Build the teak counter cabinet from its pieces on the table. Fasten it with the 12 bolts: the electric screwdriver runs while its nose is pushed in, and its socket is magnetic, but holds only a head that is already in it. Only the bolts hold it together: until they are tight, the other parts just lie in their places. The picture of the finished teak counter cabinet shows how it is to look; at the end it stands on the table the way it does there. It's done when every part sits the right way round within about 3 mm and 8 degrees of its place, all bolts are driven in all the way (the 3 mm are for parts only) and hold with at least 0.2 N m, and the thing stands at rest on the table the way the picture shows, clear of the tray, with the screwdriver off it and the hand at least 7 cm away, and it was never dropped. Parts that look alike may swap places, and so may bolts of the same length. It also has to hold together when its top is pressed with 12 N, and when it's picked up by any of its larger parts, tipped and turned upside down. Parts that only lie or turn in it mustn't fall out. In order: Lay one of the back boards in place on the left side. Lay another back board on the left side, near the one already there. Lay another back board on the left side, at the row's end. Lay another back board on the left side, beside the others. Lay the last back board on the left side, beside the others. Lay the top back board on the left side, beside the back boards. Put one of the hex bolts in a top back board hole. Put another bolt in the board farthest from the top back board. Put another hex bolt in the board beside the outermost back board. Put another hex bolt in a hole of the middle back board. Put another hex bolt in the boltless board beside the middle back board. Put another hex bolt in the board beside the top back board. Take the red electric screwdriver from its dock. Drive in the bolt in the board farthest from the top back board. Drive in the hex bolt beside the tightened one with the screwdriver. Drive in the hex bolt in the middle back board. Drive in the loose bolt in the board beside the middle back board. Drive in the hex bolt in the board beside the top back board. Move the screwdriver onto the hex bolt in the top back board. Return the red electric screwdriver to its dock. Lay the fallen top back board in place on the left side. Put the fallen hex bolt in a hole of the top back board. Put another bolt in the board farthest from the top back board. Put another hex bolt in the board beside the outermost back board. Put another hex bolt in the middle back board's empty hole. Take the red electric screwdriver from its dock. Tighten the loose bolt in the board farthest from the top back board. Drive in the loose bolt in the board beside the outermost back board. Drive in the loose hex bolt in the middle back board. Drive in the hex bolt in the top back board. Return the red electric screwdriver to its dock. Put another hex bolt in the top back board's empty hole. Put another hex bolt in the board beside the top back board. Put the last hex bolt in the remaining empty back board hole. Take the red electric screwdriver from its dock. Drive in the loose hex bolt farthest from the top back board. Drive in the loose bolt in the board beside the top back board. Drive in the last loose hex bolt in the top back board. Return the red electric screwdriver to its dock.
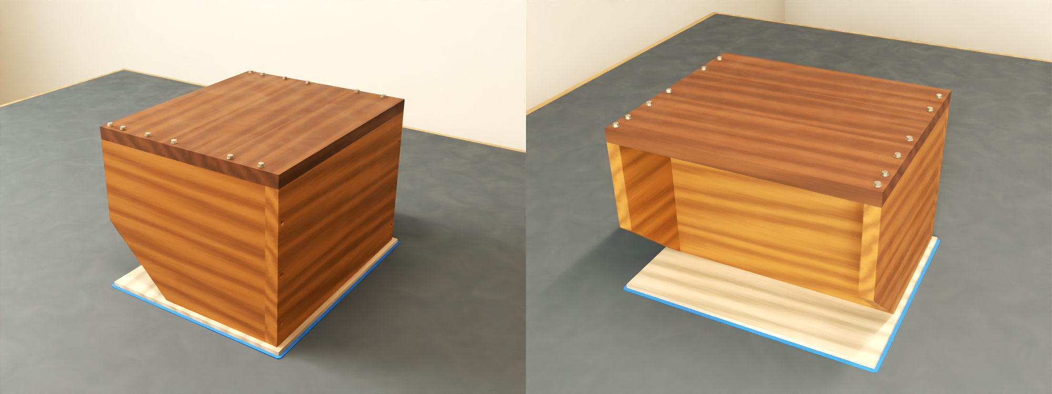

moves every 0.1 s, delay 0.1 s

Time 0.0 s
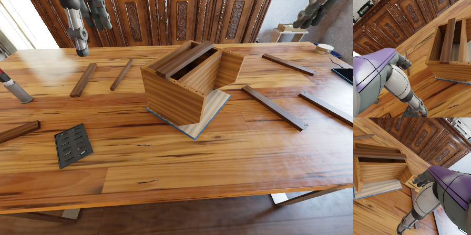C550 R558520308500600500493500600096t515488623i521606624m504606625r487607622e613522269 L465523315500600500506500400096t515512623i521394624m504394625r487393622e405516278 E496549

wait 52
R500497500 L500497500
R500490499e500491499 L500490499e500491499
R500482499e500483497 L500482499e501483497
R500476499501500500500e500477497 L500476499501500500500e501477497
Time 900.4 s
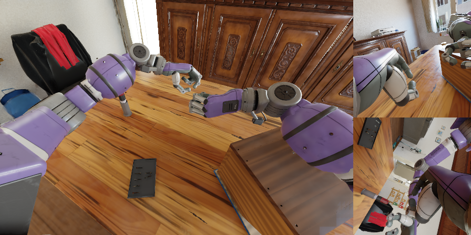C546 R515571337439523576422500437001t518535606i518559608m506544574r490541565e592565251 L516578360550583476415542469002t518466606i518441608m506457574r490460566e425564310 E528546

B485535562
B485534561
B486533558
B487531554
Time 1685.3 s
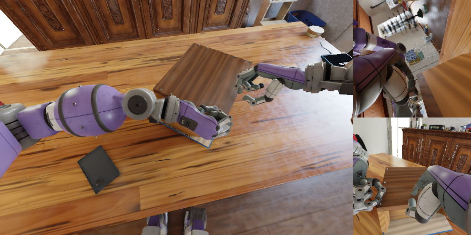C560 R545578311447584488447479582001t518535607i518559608m506543574r490540566e615566234 L534581297585523548451500587000t518462606i519449608m507457571r490460563e410568280 E504559

Lt500503500i500498500
Lt500505500i499492500m500500501r500500501
Lt500503501i499493500m500500502r500500502
Lt500500501r500500502
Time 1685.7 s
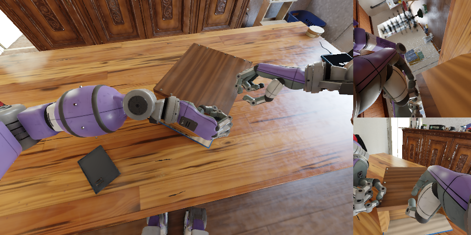C560 R545578311447584488447479582001t518535607i518559608m506543574r490540566e615566234 L534581297585523548451500587000t518465606i519446608m507457572r490460563e410569280 E504559

Lr500500502
Lt500499500
hold
L499500499
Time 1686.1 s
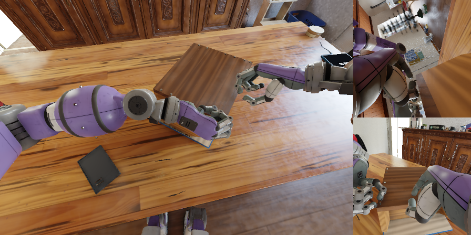C560 R545578311447584488447479582001t518535607i518559608m506543574r490540566e615566234 L534581297585523548451500587001t518465607i518441608m507457574r490460566e410569280 E504559

L497499499m500500501
L495499498
L494498496
L495496496
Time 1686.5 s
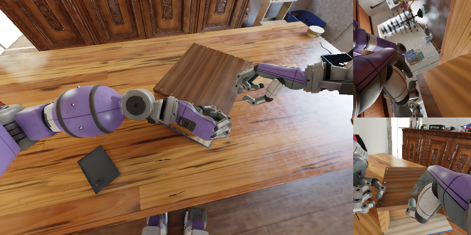C560 R545578311447584488447479582001t518535607i518559608m506543574r490540566e615566234 L532581296585523548451500587001t518465607i518441608m507457574r490460566e409568279 E504559

L496494497
L497489498
L498484500e497486507
L499479500
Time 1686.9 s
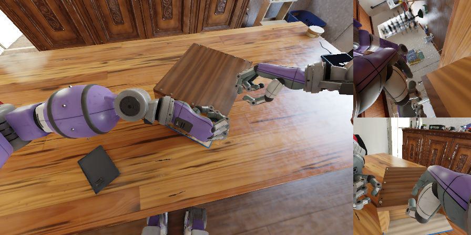C560 R545578311447584488447479582001t518535607i518559608m506543574r490540566e615566234 L530578295585523548451500587001t518465607i518441608m507457574r490460566e407566279 E504559

L500476500
L500479500
L500484500
L500490500
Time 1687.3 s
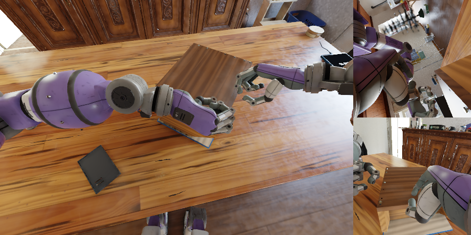C560 R545578311447584488447479582001t518535607i518559608m506543574r490540566e615567234 L530569295585523548451500587001t518465607i518441608m507457574r490460566e406560283 E504559

hold
hold
hold
hold
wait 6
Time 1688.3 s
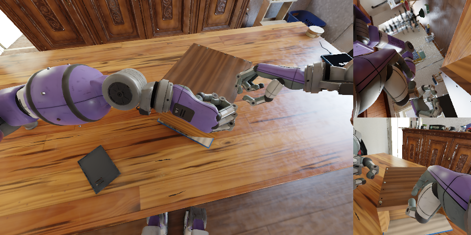C560 R545578311447584488447479582001t518535607i518559608m506543574r490540566e615567235 L530567295585523548451500587001t518465607i518441608m507457574r490460566e406559284 E504559

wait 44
E504500
E524500
E553501
E580502
E589502
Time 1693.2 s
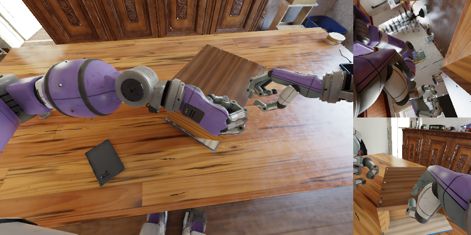C560 R555578304446584494458479588001t518535607i518559608m506543574r490540566e614566220 L538567291590523537462500593001t518465607i518441608m507457574r490460566e413559295 E511560

E575501
hold
hold
hold
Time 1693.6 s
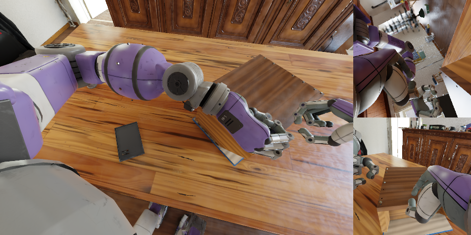C560 R574578285447584510485479597001t518535607i518559608m506543574r490540566e606566187 L554566277597523509491500600001t518465607i518441608m507457574r490460566e436559318 E528560

hold
hold
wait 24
L499502500501500502500
L495508499501501505500
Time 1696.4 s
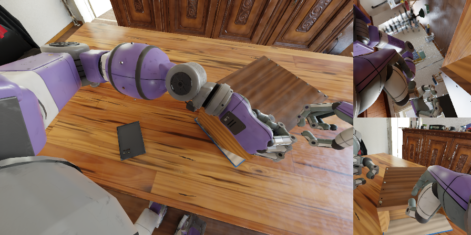C560 R574578284447584511486479597001t518535607i518559608m506543574r490540566e605566186 L554567277597523508492500600001t518465607i518441608m507457574r490460566e437559319 E529560

L490515498501503510500
L485523497502505516500
L481529496503505521500
L476534496503505524500e503485506
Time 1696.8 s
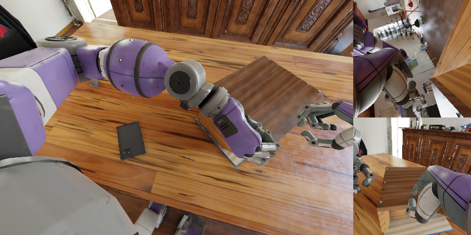C560 R574578284447584511486479597001t518535607i518559608m506543574r490540566e606566186 L549575275592540504498496600001t518465607i518441608m507457574r490460566e436556320 E529560

L473536497504505525500
L473534499503504524500
L473532499503503524500
L469533499503503525500
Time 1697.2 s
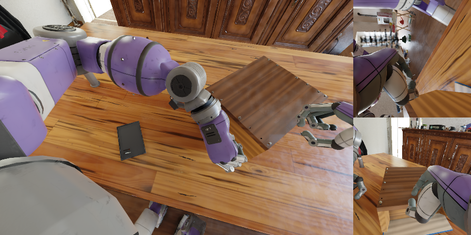C560 R574578284447584511486479597001t518535607i518559608m506543574r490540566e605566186 L537592274572570501506492600001t518465607i518441608m507457574r490460566e437551322 E529560

L467533500503502524500
L467531501502500522500
L466530502502499521500e500498501
L464528503501498520500
